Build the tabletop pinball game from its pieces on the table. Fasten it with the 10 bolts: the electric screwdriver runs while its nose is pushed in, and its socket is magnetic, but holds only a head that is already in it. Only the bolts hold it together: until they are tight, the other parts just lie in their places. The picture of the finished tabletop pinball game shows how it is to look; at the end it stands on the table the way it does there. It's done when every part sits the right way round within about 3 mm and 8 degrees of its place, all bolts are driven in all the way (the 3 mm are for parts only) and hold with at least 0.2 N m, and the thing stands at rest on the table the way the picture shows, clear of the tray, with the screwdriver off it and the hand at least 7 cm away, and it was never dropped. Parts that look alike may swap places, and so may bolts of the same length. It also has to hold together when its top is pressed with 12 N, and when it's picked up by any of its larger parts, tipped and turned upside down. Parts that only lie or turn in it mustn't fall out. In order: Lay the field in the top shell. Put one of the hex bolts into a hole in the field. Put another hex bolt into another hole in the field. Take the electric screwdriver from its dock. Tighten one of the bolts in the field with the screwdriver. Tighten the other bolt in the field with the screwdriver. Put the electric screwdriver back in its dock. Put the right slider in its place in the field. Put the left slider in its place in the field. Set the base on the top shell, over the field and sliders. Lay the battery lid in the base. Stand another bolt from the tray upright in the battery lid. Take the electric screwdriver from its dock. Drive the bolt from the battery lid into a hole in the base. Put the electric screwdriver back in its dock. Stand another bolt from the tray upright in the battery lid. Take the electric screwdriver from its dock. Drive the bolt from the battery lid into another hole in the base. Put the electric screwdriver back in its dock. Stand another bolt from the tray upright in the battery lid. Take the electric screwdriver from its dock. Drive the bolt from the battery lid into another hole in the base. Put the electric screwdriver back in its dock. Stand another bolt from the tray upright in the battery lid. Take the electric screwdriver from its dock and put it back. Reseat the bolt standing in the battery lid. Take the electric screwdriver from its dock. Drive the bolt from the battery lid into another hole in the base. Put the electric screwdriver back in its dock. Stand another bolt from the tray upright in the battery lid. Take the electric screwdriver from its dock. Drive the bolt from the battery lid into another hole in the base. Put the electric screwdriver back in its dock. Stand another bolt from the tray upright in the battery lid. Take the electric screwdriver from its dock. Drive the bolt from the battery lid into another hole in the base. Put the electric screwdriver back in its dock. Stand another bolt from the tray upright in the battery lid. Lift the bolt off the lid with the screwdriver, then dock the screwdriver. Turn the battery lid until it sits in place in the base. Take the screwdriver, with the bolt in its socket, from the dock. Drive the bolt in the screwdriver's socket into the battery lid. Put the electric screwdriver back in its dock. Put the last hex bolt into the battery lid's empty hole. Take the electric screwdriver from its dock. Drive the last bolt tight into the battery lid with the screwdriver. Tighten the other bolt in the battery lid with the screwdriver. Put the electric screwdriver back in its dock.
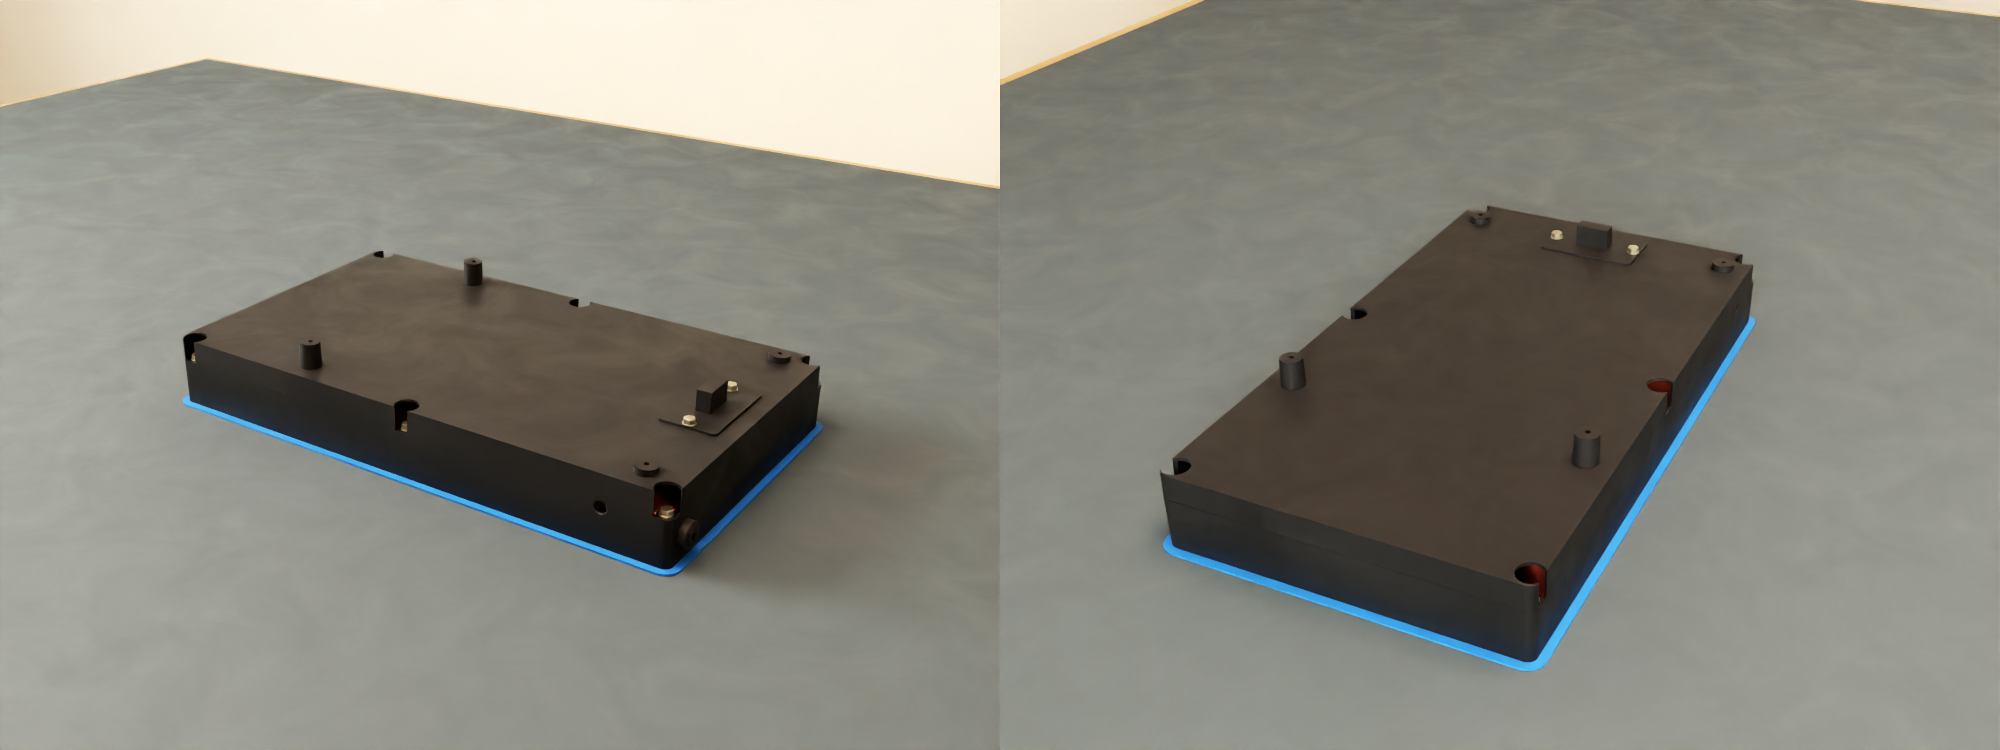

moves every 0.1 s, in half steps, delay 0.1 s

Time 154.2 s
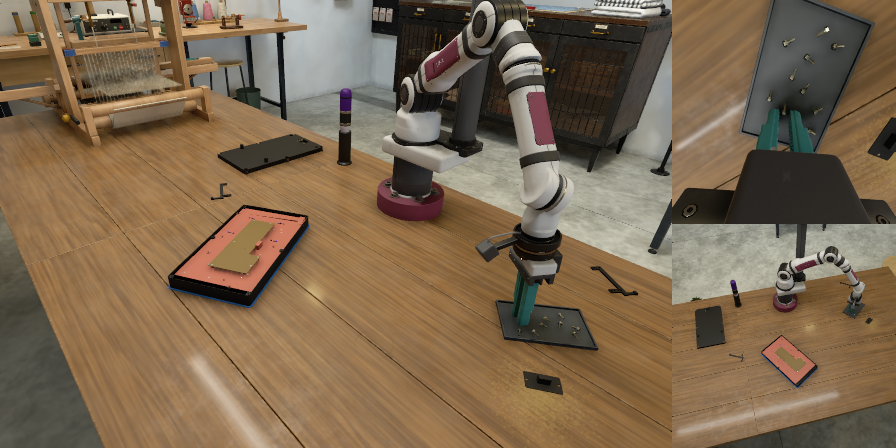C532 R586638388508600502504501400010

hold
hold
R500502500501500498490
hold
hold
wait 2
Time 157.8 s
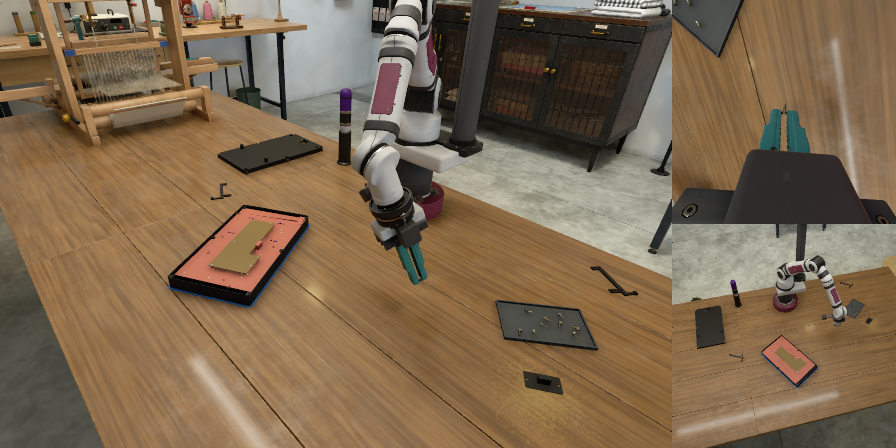C532 R540625401539592506412540473006

R443488536519564485500
R442490533517564484500
R442490531516564481500
R442490533516564481500
R444490534516564481500
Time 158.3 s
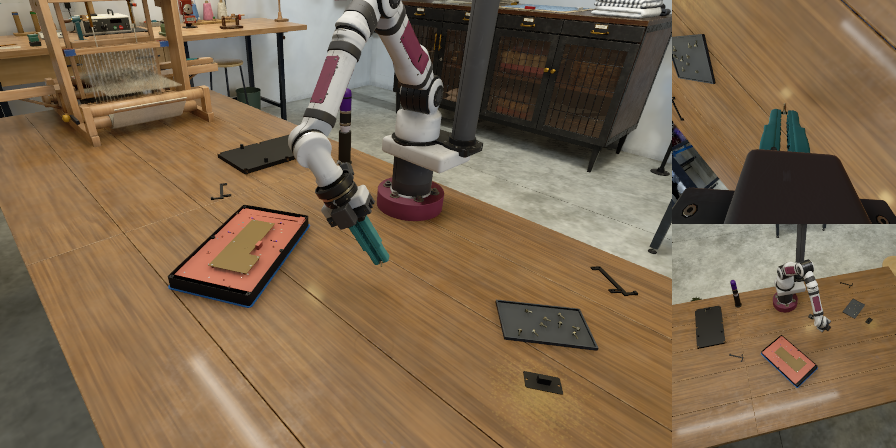C532 R524622411553584491422553533006

R445492533515562479500
R444494530514562478500
R447492529514562478500
R448490532512562477500
R446490535510562476500
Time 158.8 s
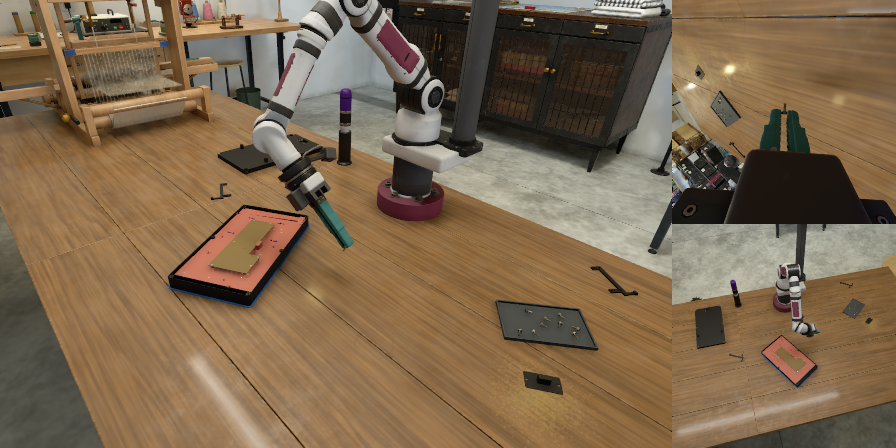C532 R510619420558575467467558575006

R445492537508562475500
R447494538507562474500
R446496540507562472500
R444498543506560471500
R445500546503560472500
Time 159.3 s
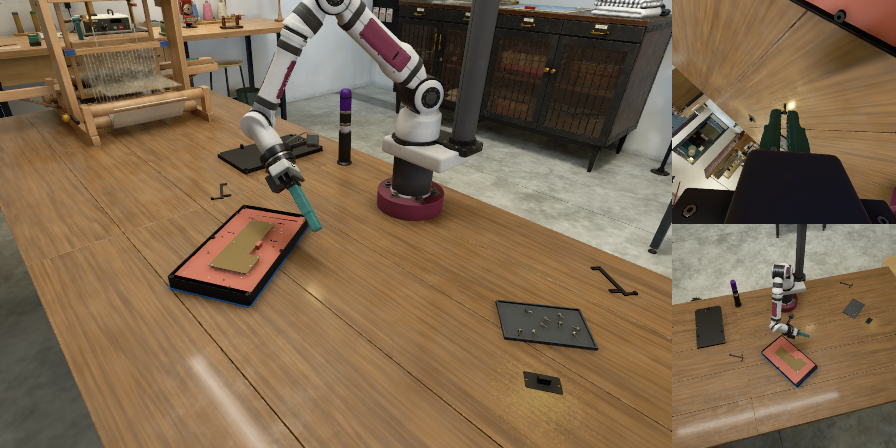C532 R495617430547564440530552580006

R444502548501562471500
R442502551499562470500
R442504556497560471500
R444506561497560471500
R443506567495560470500
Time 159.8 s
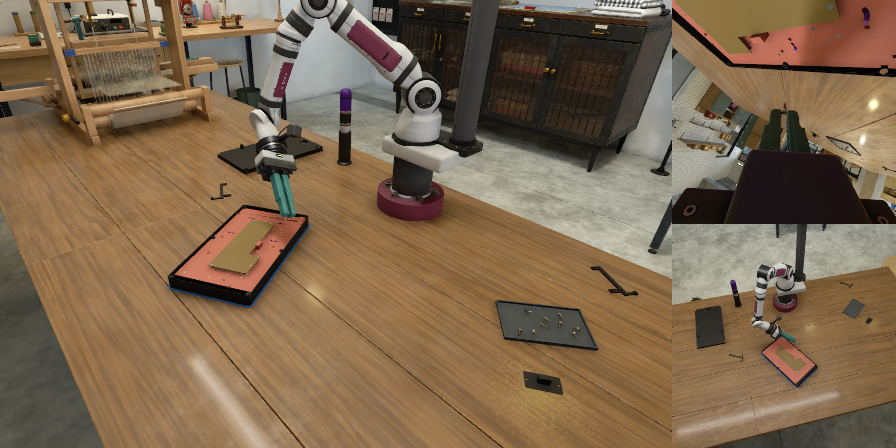C532 R480617444523553419581536546006

R443508572492560471500
R446512575490560472500
R449514582487560473500
R455522583488556476500
R463530576489548478500
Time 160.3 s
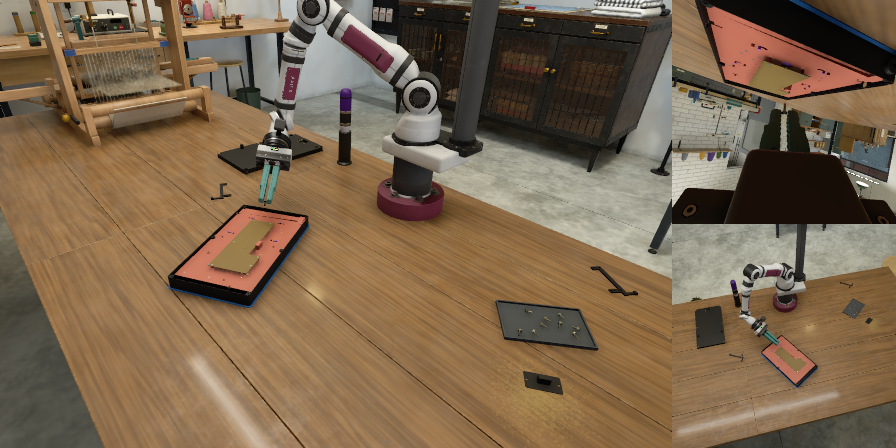C532 R465619464487543411599512491006

R478536547493530487500
R491536518498512495500
R498524504
hold
R500502500
